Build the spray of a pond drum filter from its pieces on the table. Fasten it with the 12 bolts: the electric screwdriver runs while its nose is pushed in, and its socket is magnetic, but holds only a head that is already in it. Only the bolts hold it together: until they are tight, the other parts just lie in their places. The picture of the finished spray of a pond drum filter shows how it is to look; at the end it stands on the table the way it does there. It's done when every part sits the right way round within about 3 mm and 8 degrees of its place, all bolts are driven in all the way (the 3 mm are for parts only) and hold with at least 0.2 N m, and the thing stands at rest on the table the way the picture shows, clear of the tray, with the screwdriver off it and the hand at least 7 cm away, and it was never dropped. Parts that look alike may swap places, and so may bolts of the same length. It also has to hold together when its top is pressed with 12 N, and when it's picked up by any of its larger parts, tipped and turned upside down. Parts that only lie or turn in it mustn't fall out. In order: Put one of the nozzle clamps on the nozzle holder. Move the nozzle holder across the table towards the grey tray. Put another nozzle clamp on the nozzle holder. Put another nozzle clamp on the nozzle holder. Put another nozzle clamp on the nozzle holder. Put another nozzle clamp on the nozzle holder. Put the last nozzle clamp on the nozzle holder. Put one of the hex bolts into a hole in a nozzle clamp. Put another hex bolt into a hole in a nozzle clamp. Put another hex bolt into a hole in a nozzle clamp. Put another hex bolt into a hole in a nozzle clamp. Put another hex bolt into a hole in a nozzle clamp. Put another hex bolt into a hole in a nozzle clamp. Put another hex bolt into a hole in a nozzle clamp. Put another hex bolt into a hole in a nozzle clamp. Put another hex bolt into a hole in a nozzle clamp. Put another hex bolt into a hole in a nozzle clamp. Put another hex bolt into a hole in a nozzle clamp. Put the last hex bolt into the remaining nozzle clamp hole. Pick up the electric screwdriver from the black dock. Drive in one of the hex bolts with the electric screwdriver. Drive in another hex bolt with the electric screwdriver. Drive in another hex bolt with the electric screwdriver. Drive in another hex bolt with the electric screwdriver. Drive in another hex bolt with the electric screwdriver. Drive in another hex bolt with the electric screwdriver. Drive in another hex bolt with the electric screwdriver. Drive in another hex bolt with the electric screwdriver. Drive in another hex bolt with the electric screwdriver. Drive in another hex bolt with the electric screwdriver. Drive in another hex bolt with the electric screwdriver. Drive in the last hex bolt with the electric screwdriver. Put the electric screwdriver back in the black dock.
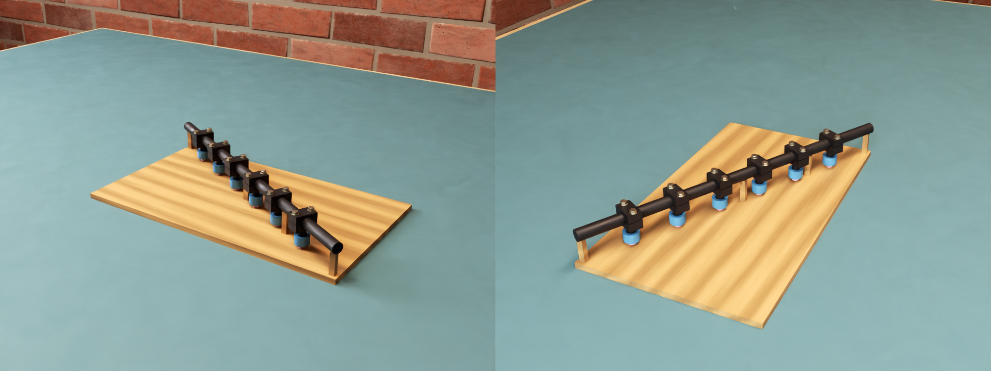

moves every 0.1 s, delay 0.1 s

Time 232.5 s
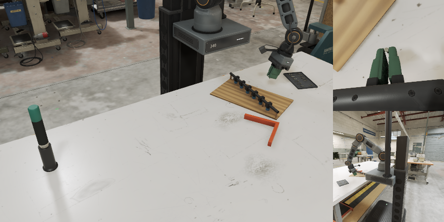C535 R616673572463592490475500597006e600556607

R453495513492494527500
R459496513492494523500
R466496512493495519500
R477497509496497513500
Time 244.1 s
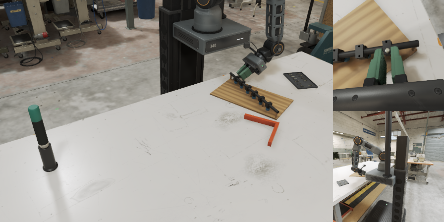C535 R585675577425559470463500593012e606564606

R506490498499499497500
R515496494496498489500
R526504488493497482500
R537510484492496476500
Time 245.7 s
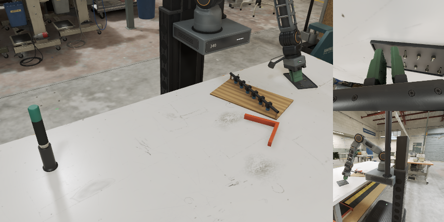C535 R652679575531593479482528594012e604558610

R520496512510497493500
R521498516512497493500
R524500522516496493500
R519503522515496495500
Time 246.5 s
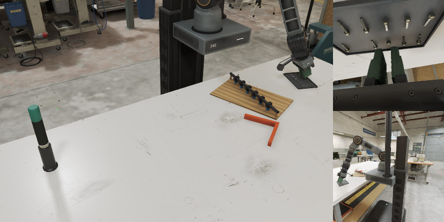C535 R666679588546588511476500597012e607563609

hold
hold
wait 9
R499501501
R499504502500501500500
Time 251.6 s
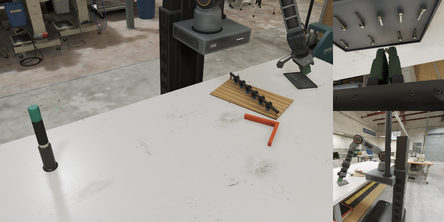C535 R666677589546588510479500598006e607561610

R497498488492501500500
R491499477486502503500
R485501466480504506500
R475503461478505510500
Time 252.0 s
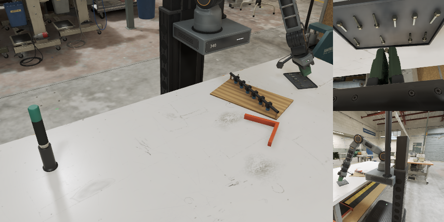C535 R664676583544590499480511597006e606559610

R467504461477505515500
R463503466479504518500
R460502473483504520500
R456500478486505522500
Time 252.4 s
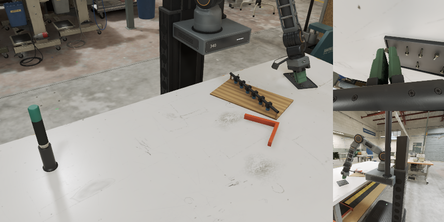C535 R651678567526591467481538590006e605559609

R453498483489505525500
R450496489492504527500
R448496495495504528500
R449494500498505529500
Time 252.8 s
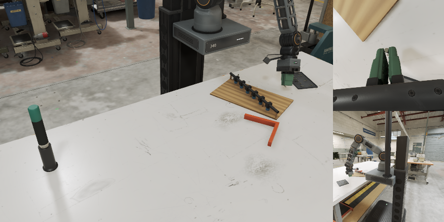C535 R631677559491587451471545585006e604559609

R450493504501505529500
R453491508505505528500
R455489512507505527500
R461488514508505524500
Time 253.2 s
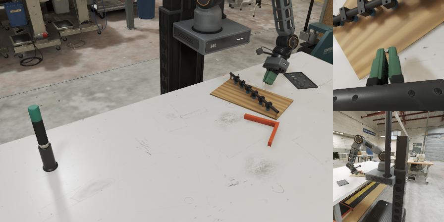C535 R609674561453575454461529587006e604560607

R469490515508505521500
R479493512507504516500
R487496508505503510500
R492499505503502505500
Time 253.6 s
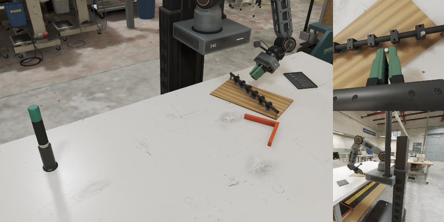C535 R596669566429562466461506592006e604562606

hold
R499501501501500501500
hold
hold
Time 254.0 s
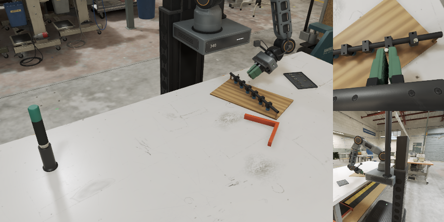C535 R593669568426559469463502593006e604562606

hold
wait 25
R498501499
R494504498
R491507497
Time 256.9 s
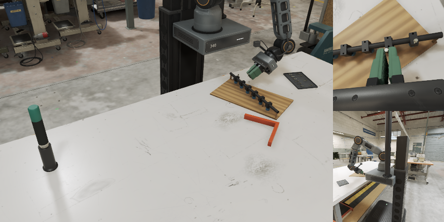C535 R593670568426559469462502593006e604562605

R490507496
R492505497
R497503499
R500502499
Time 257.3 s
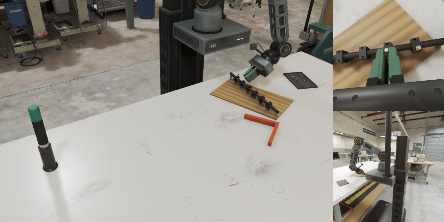C535 R589672566426559469463501593006e603564603

hold
R500501500
hold
hold
hold
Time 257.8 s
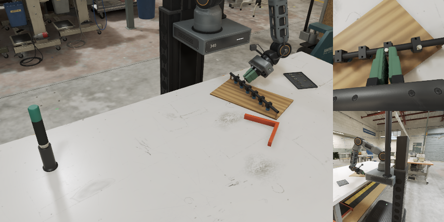C535 R590673566426559469462502593006e604565603

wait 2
R500501500
R499502500
R499502500
R499503500
R500503500
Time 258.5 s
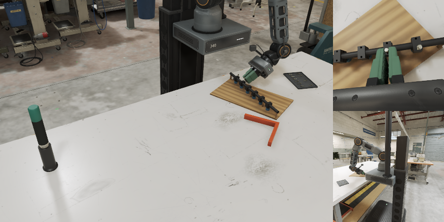C535 R589674566426559469462502593006e604565603

R500500500
hold
hold
hold
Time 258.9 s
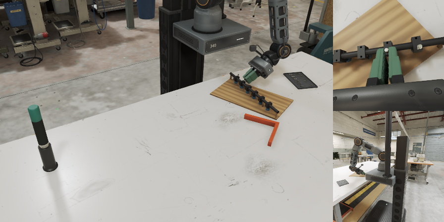C535 R589674566426559469462502593006e604565602

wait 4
R500500499
hold
hold
R500500501
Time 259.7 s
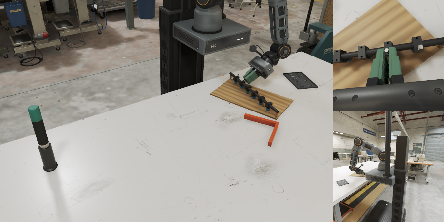C535 R589674566426559469462502593006e604565602

R499500501
hold
hold
R500500499
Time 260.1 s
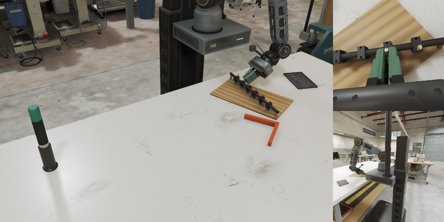C535 R589674566426559469462502593006e604565602

hold
R501500499
hold
hold
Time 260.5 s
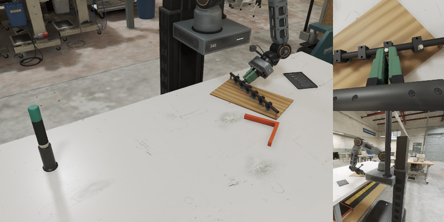C535 R589674566426559469462502593006e604566602

R500501500
hold
R500501501
R499501501
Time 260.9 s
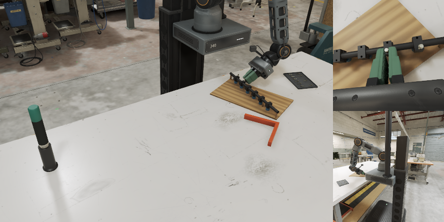C535 R589674566426559469462502593006e604566602

R499502501
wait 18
R500500500500500500514
R500500500500500500506
hold
hold
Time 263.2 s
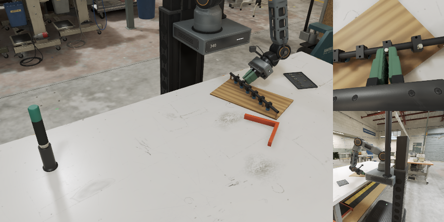C535 R589675566426559469462502593006e604566602

hold
hold
R501497500
R502491501
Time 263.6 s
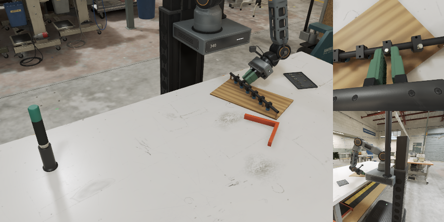C535 R589675566426559469462502593012e604566602

R506489499499499496500
R514493494496498490500
R524499491494497483500
R533507490494496477500
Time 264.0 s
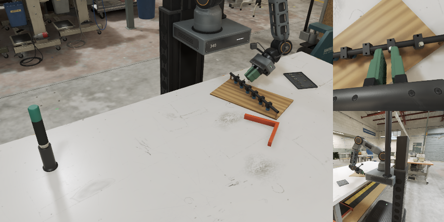C535 R592671565431563466461507592012e603562604

R540511492495496473500
R544511496497496471500
R545510502499496471500
R546508506502497471500
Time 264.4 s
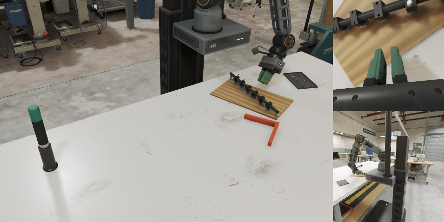C535 R609675562461582458463528589012e601558607

R546506511505497472500
R546505516508497473500
R545504521511498473500
R545501525514498474500
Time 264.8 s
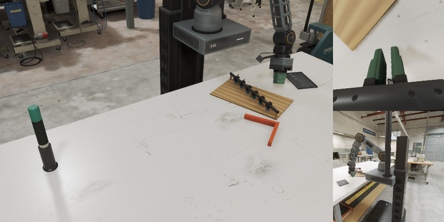C535 R629678567499593463473536589012e601556609

R542498530517497476500
R538496535520497479500
R531496537521497483500
R522499536520497487500
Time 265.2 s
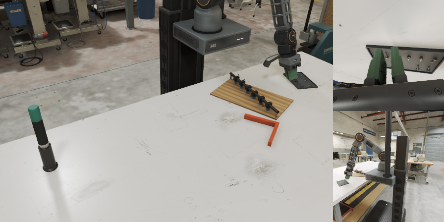C535 R648678579534593486481521596012e602555610

R514502528516498491500
R507505517510499496500
R502506509505499499500
hold
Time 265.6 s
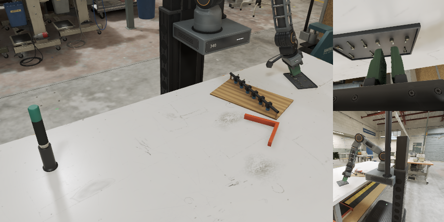C535 R654678591546589508480501598012e603557610

R500501501
hold
hold
hold
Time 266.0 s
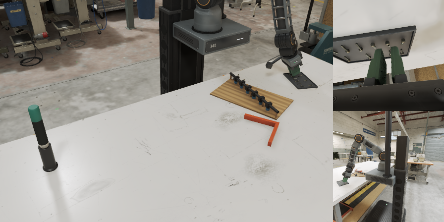C535 R655679592546588510479500598012e604558609

hold
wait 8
R500502501
R500505502500501500500
R500506501
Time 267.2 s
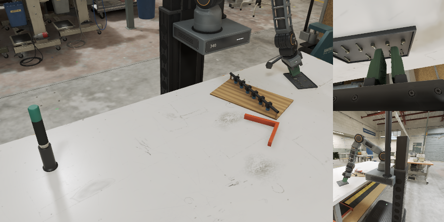C535 R654679593546588510479500598012e604558609

R499505501500501500500
R499504500
hold
R500501499
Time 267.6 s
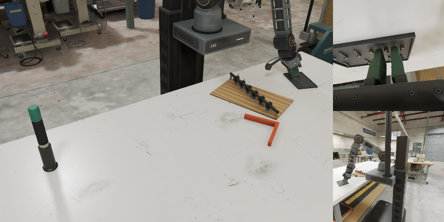C535 R654682593546588509481500598012e605560609

R500501500500500500488
R500501500
hold
hold
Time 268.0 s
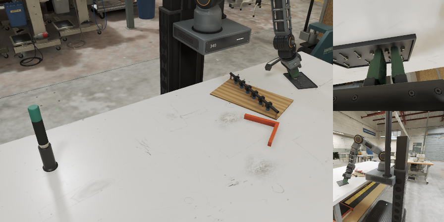C535 R654682593546588509481500598010e605560609

hold
hold
R500500500
R500495500
R500490500
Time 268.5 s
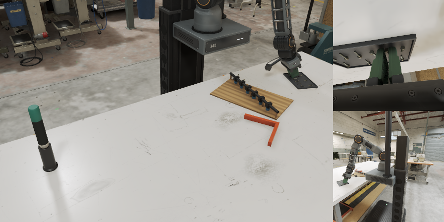C535 R654682593546588509481500598006e605560609

R500487500
R500489501
R500493501
hold
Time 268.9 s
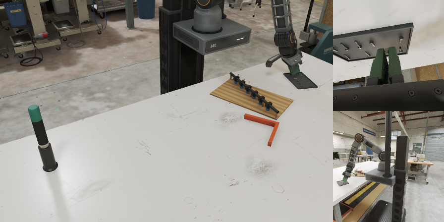C535 R654677593546588509481500598006e603556610

hold
hold
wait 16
R500500498
R498499492496500501500
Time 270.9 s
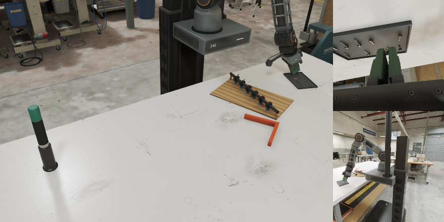C535 R654677593546588509481500598006e603556611

R495499485491500504500
R489501474485501508500
R483503464480501512500
R476504460479501515500
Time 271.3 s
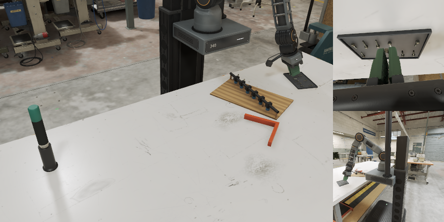C535 R651677584538592494481515597006e602555611

R471503461480502518500
R467501462481502522500
R462499464483502526500
R458498469487502528500
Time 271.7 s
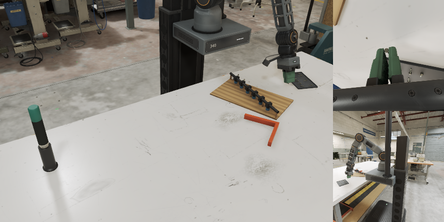C535 R638678567511593466474536590006e602556609

R456495474490503529500
R456492481493504530500
R457489486497504530500
R457488491501505530500
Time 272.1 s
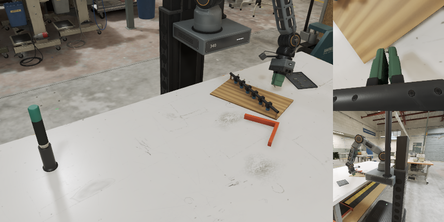C535 R619675557470584454462534586006e603559607

R459488496504506530500
R465489501506506527500
R472491504507505523500
R480495504507504517500
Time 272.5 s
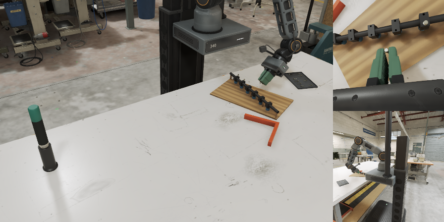C535 R603670556436567463459511591006e603563604

R488498503505504511500
R494500502
R498501501501500502500
hold
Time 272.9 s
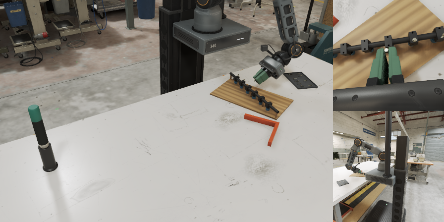C535 R598669557425559470462500593006e604567601

R500501500500500500500
hold
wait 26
R497501499
R493503497
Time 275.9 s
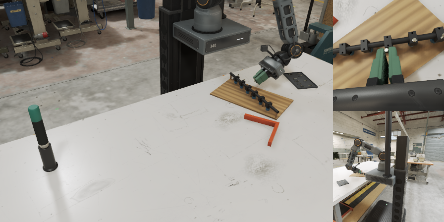C535 R598670557425559470462500593006e604567601

R490505496
R490506496
R493505497
R498503499
